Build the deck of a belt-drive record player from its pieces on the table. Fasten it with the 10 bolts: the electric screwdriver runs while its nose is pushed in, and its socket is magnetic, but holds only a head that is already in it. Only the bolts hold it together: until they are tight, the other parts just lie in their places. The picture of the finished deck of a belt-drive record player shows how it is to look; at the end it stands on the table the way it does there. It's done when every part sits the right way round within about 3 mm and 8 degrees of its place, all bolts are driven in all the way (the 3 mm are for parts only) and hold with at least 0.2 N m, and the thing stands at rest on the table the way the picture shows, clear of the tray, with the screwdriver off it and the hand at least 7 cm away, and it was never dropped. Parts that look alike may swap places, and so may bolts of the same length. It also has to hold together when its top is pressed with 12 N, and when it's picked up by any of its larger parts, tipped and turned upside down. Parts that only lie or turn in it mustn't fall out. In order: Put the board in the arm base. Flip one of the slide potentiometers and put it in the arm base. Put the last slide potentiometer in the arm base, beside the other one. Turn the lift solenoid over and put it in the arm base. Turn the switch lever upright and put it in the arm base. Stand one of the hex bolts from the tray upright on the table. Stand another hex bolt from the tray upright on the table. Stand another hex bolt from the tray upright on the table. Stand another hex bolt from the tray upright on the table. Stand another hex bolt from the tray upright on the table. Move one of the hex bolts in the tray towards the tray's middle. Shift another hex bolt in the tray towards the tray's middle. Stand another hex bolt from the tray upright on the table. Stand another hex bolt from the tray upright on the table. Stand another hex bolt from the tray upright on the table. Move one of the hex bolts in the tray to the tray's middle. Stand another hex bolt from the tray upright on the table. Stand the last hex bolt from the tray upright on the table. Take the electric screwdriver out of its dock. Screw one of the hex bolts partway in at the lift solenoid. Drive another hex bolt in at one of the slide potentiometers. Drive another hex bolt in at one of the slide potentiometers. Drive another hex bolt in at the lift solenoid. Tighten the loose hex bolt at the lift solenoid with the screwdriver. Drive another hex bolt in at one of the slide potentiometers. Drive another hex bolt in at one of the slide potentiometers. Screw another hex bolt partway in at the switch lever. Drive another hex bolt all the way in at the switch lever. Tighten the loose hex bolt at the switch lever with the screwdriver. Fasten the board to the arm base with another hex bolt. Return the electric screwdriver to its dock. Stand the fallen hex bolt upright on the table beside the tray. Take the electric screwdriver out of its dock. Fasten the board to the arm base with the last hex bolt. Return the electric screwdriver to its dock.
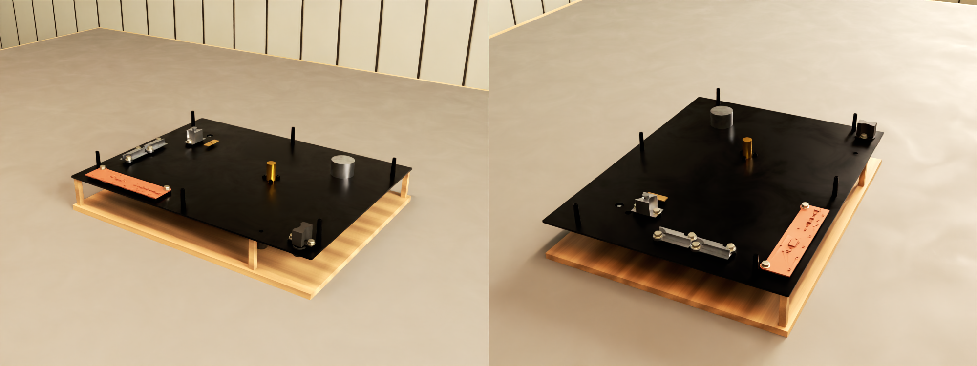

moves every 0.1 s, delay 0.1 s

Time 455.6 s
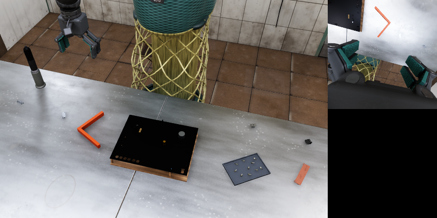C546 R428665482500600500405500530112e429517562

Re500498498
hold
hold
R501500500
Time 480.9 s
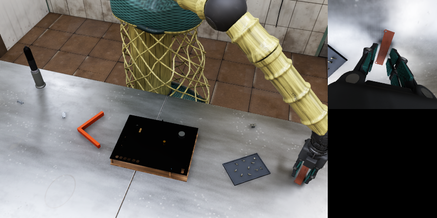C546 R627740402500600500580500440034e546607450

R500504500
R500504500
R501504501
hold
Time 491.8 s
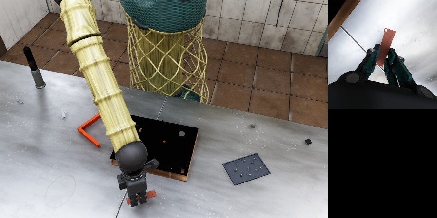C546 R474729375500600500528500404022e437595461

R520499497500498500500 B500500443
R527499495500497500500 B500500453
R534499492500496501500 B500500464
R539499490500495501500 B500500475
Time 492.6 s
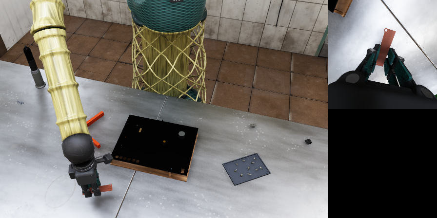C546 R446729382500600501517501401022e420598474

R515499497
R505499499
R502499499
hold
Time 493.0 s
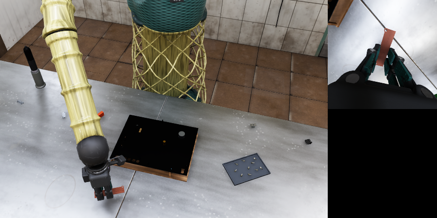C546 R454729380500600500520500402022e425599472

hold
R500499501
R499500501
R500500500
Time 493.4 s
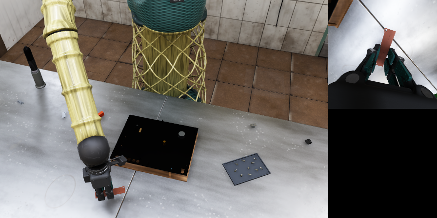C546 R454729379500600500520500402022e426599472

R501499500
hold
hold
hold
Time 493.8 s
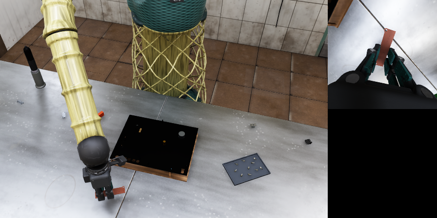C546 R454729379500600500520500402022e426599472

hold
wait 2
R502495505500502500500
R504490513500504500500
R508488526500508500500
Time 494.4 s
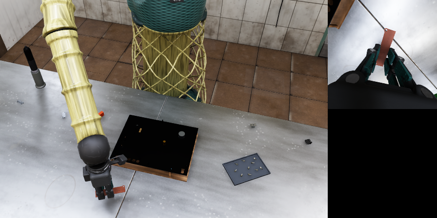C546 R455728381500600500518500402022e425598472

R511489538500512500500
R513493545501515500500
R515497548501517500500
R514501547501517500500
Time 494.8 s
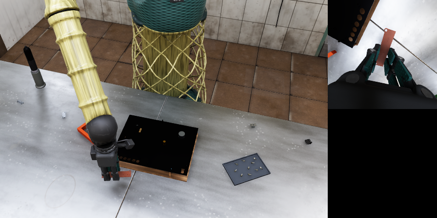C546 R459724397500600499500499400022e426584477

R513503545501516500500
R510505537501513499500
R508507528501510499500
R505508518501507500500
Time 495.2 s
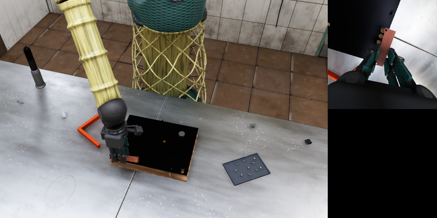C546 R464726414500600499478499402022e433573480

R504509511501504500500
R502506506
hold
hold
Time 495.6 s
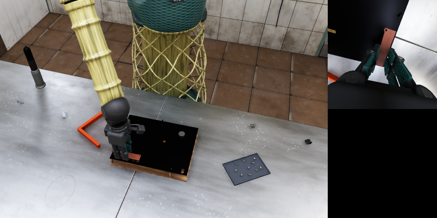C546 R466729418500600500473500404022e436572480

hold
hold
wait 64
R501500500
R501502499502500500500
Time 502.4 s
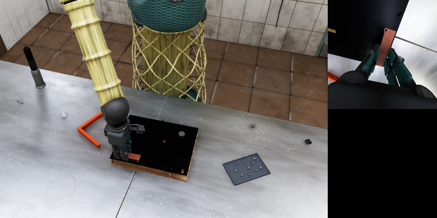C546 R466729418501600500474500404022e435572480

R502503498505500499500
R501504498506500498500
R500503499507500498500
R499503500506500498500
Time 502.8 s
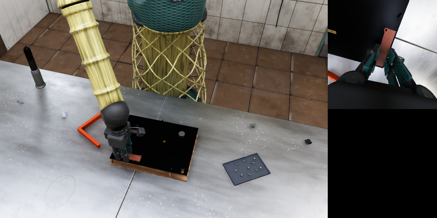C546 R466730417502600506474506404022e433576479

R501502499505500499500
R501502500
R500502501
R500501501
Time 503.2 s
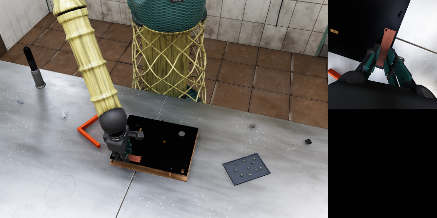C546 R466731417503599513474514405022e430580477

hold
R501501499
hold
R501501500
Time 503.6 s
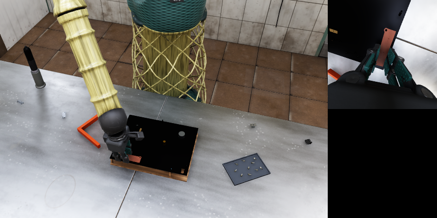C546 R466732417503599513474514404022e430581477

R501499500
hold
hold
hold
hold
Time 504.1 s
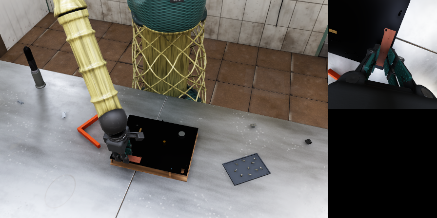C546 R466732417503599513474514404022e430581477

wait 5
R500500500500500499500
R500501500
hold
R501500500499501500500
R501501500496501501500
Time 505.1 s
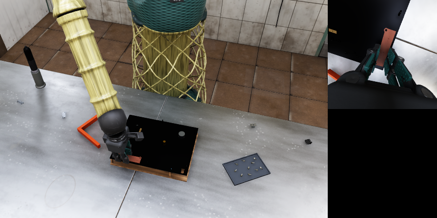C546 R466732417504599513474514404022e429581477

R501501501494500502500
R501501501493500502500
R501501501494500502500
R500500500495500501500
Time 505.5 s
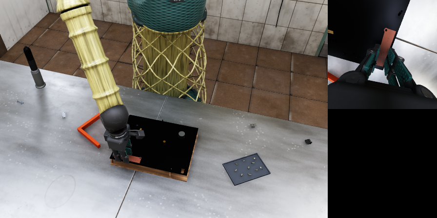C546 R466732418502600506473506404022e433577478

R500500500496500501500
hold
R500501500
hold
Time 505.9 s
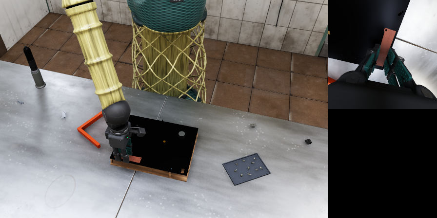C546 R466732418500600500473500404022e437574478

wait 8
R500500501
R500499501
hold
R501498500
R502498500
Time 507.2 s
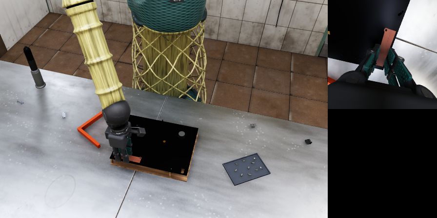C546 R466732418500600499473500404022e437574479

hold
hold
hold
hold
hold
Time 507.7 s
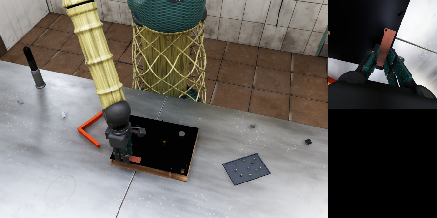C546 R466732418500600500473500404022e437574478

hold
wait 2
R499500501
R498500501
hold
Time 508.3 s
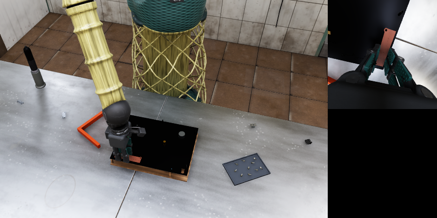C546 R466732418500600500473500404022e437574479

hold
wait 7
R499500502
hold
hold
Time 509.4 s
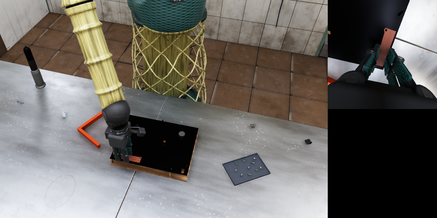C546 R466732418501600499473500404022e437574479

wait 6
R499501501501500500514
R499501501501500500509
hold
hold
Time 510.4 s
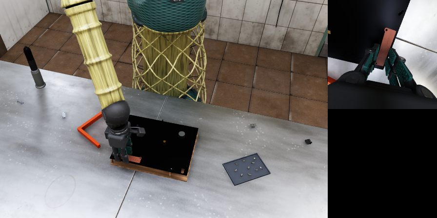C546 R466732418501600500473500404035e436574479

R500499500
R500496500
R500493501
R500489501
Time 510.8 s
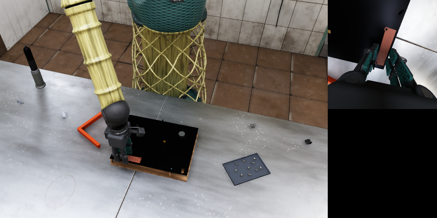C546 R466732418501600500473500404031e436574479

R500486500499500500509
R501486499
R501490500
R501495500
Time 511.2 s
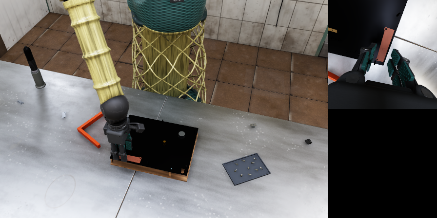C546 R466726418501600499473499404040e435570481

hold
hold
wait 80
R500498501
R500486500
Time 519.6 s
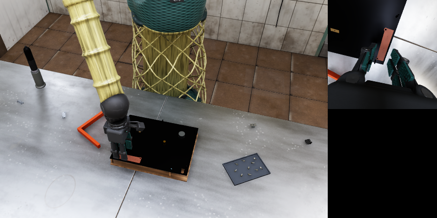C546 R466725418501600499473500404040e435569481

R500473500
R500477500
hold
R501500500
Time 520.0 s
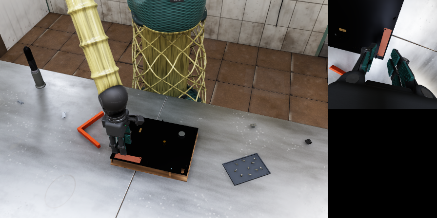C546 R466717418501600499473499404040e434564485

hold
hold
hold
R500500500
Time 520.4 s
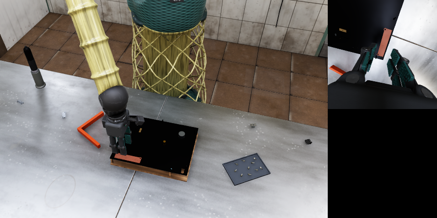C546 R466717418501600499473500404040e434564485

hold
R498500500 B500500495
R490499503500502500500 B500500483
R475499507500504500500 B500500467
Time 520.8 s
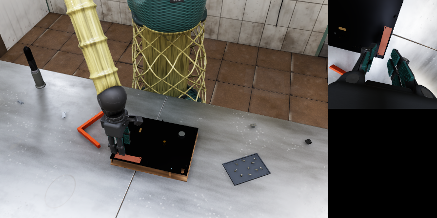C546 R463718419500600500472500404040e433564485

R462499511500505500500 B500500453
R458500514500506499500 B500500442
R463500516500506499500 B500500434
R470499515500505500500 B500500429
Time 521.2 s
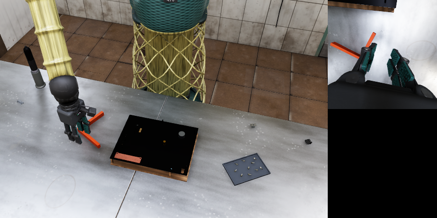C546 R419718435501600500451500413040e409562501

R480498512500503501500 B500500428
R490499508 B500500430
R501500500 B500500437
R511500492500499500500 B500500448
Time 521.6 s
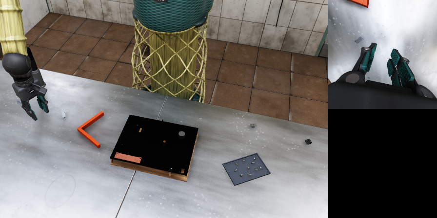C546 R377717463501600499431500427040e382561530

R520500483500497500500 B500500461
R528499476501495501500 B500500476
R533500471501494501500 B500500490
R534500470500494500500
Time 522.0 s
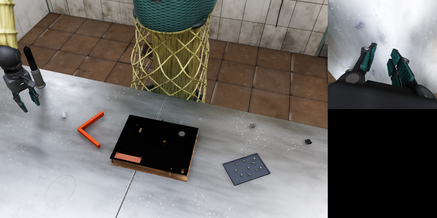C546 R370717470500600500428500431040e376562541

R527500476500495500500
R517499486500496500500e506504492
R508499493
hold
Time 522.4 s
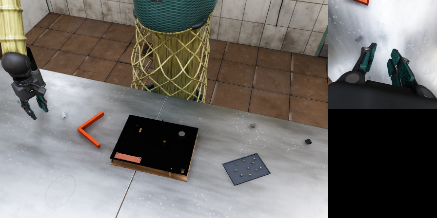C546 R380717461500600500433500426040e382564534

R501500499
hold
hold
R500500501
R500500500
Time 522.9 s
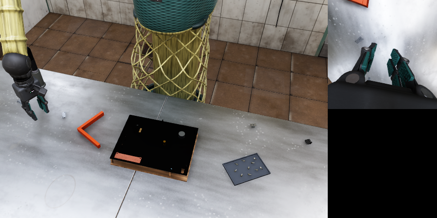C546 R381717460500600500433500426040e382564534

hold
hold
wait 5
R505500502
R513501506
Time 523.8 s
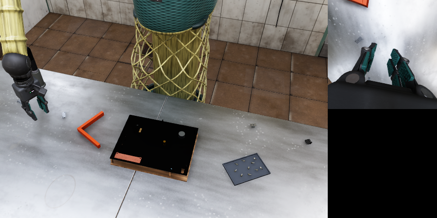C546 R381718460501600500433500426040e382565534

R523504511
R532510516
R538516519
R539519520
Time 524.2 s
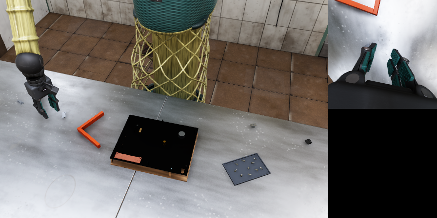C546 R391721466500600500433500426040e387562532

R535518518
R527516515
R518513510
R511511507
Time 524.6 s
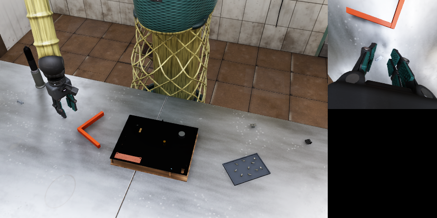C546 R405728473500600500433500426040e398562525

R507508504
R503504502
hold
hold
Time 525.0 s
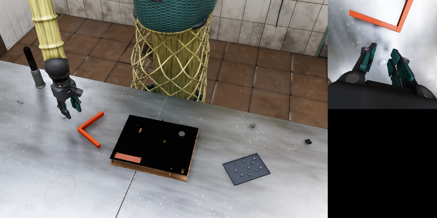C546 R407731474500600500433500426040e401563522

hold
hold
hold
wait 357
R500500500500500501503
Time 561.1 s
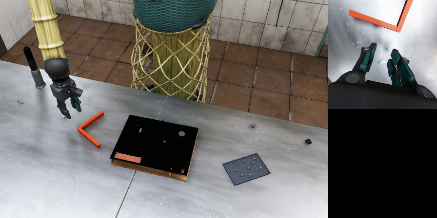C546 R407731474500600500433500426040e401563522

R499500500503501502500
R499500499507503503495
R497501499511505505500
R496501499513506507495
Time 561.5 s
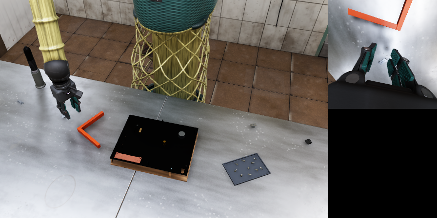C546 R406731474497600507431503428037e403564520

R496501499515506508500
R496501500516507508500
R495501500516507508500
R495501500516507508497
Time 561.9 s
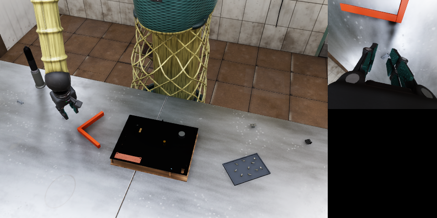C546 R404732474488595529423510437035e412569513

R496501500516507509500
R497501500516507509500
R496501499515507509500
R495501499515506509496
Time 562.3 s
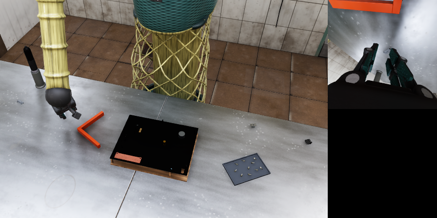C546 R402732474482584552416514448032e420579506

R495501500516506510500
R495501500516507510500
R496501500515507510500
R495500500515506510500
